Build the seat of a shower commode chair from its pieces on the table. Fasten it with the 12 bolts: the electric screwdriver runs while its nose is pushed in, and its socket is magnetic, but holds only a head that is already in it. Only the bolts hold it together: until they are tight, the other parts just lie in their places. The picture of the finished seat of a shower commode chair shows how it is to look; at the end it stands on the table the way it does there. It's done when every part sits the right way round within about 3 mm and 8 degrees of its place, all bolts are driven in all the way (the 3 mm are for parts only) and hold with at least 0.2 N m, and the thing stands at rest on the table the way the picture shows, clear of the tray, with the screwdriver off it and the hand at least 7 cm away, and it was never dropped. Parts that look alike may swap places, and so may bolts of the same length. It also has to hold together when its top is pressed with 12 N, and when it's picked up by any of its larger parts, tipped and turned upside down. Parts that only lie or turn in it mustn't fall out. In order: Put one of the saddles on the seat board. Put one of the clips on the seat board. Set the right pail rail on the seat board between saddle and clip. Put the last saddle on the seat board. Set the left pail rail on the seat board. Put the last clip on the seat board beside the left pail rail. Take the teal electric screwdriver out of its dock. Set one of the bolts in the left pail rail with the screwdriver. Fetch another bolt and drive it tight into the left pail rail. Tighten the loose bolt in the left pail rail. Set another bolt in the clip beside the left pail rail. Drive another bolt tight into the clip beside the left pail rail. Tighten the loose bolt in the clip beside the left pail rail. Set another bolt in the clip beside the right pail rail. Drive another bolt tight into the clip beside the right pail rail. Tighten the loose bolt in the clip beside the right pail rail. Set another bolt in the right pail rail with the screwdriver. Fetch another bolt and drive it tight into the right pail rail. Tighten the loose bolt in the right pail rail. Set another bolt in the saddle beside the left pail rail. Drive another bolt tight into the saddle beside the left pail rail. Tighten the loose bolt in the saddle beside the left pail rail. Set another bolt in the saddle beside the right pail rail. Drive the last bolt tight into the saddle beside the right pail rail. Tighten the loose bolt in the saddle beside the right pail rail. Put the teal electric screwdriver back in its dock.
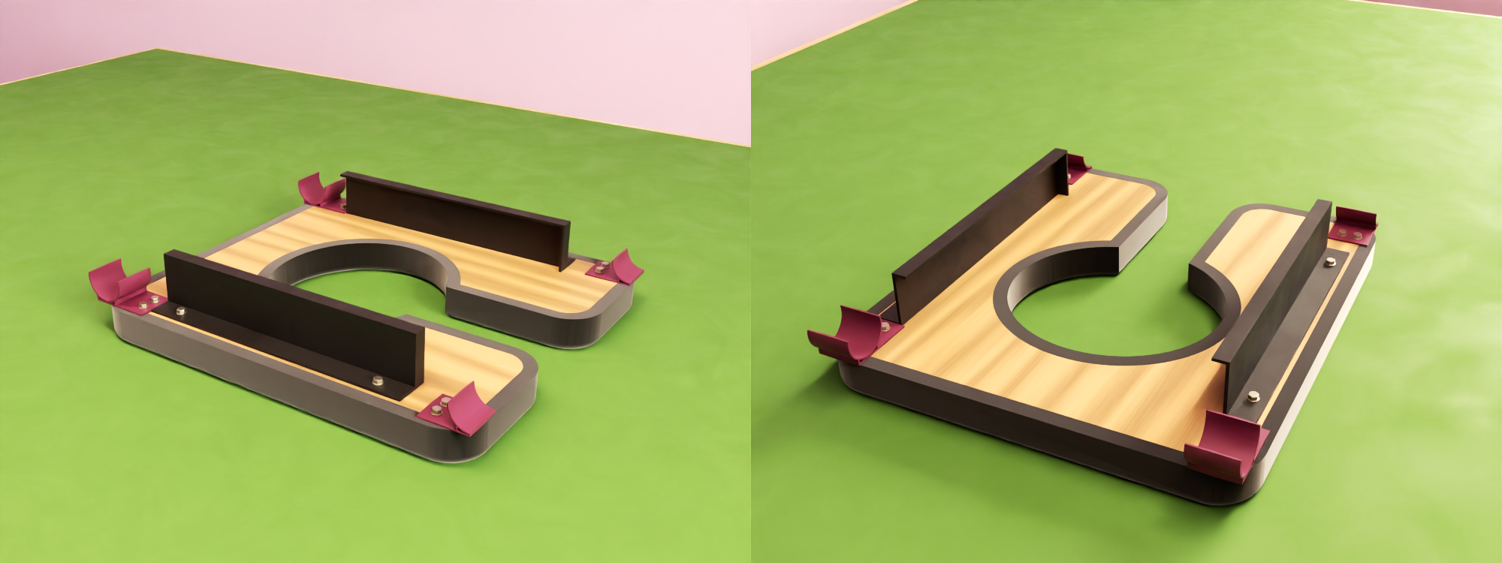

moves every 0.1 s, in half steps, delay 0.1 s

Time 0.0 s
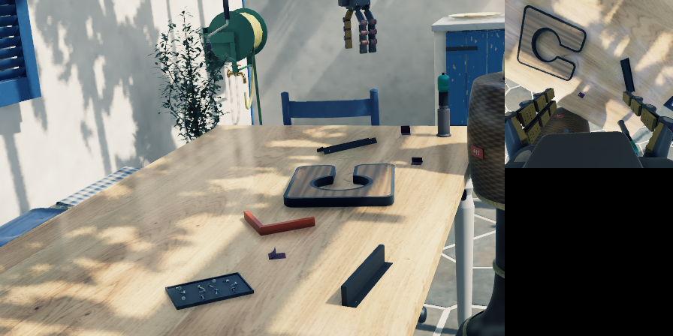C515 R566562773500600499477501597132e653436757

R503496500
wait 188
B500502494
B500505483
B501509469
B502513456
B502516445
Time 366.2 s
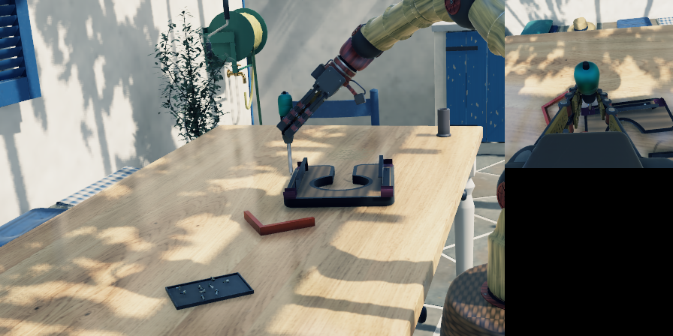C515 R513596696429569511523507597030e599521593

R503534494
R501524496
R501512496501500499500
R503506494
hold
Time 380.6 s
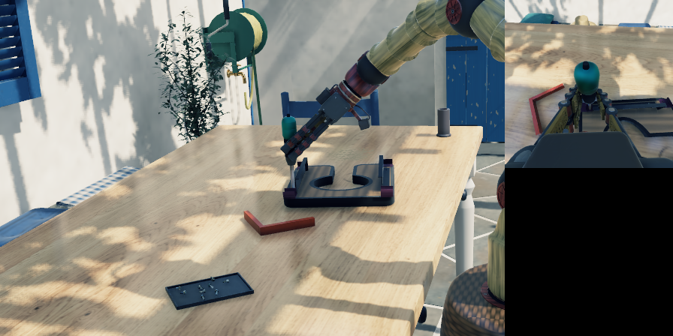C515 R514609695427568513519501598030e599525593

R490496499500500489500
R480498501496500480500
R475500501496500475500
R469500501495500470500
R469500501495500470500
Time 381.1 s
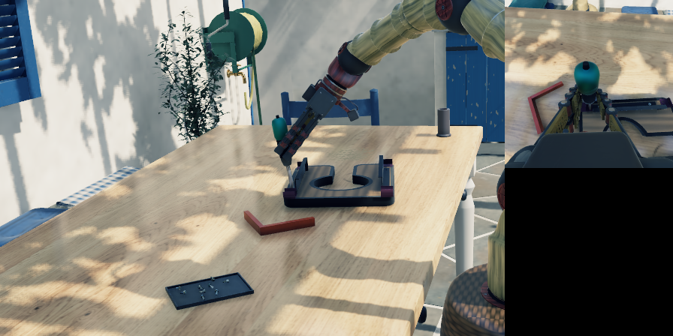C515 R509609696440579511519501598030e595523596

R470502502495500470500
R470502502495500473500
R477498501496500480500
R486492500498500490500
R494486500501500499500
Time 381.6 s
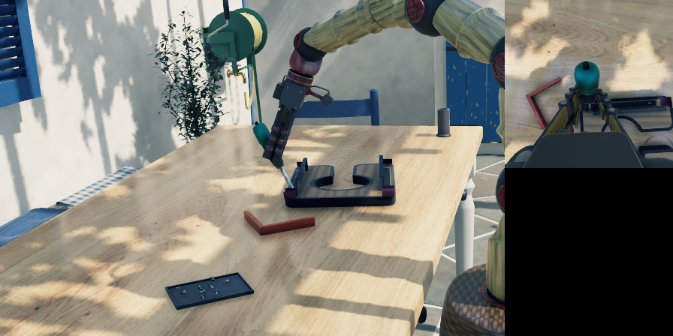C515 R502610697463593506519501598030e582524605

R499484499
hold
R501492499
hold
hold
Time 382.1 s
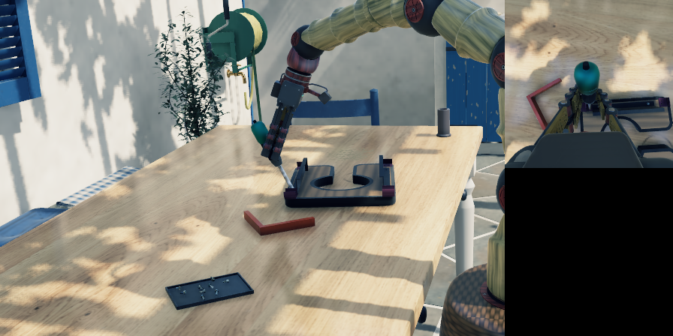C515 R501609697463593507519500598030e582524604

hold
hold
R501494496
hold
hold
hold
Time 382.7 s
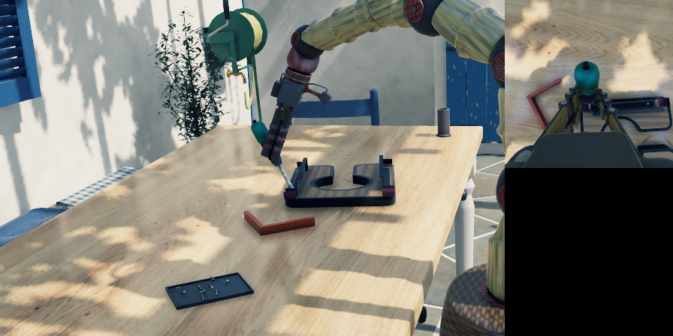C515 R501609697463593507519500598030e582524604

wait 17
R501492499
R501486499
R503476497
R501462496497502497500
R496450493494506495500
R482446481493514490500
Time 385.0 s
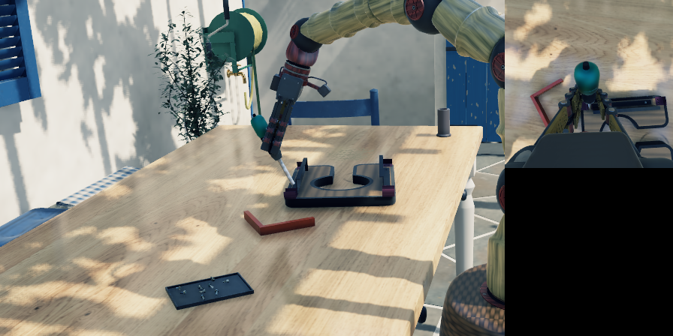C515 R501602697465593506521502598030e582522604

R472452466491520483500
R461464445491526478500
R455480431491530475500
R452492420494532478500
R455496414499530480500
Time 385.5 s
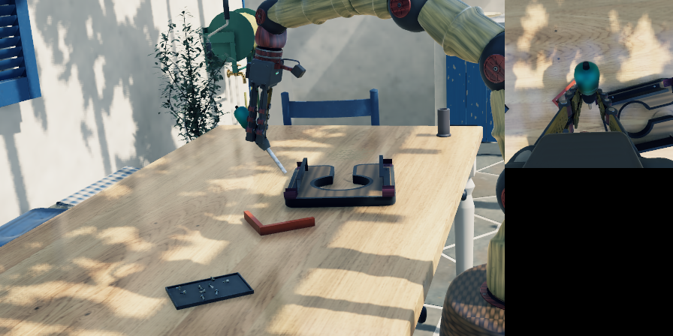C515 R492596685483598504542503591030e574521602

R461500409504528481500
R464500409507526484500
R467500409508526486500
R466500408509526487500
R467500406512526490500e473508458
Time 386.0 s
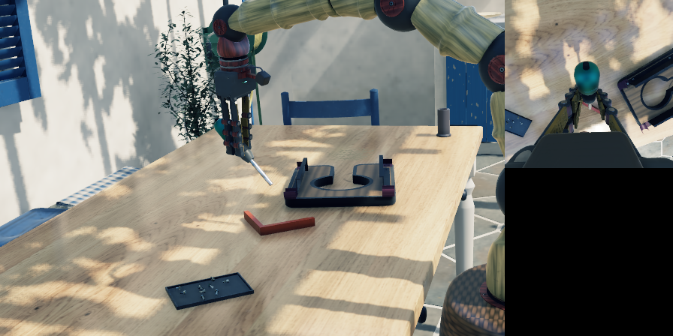C515 R482597662500599512563491577030e566519592

R467500406515524492500
R473498406515522495500
R477500405517522497500
R478500403518522498500
R481500403520522499500
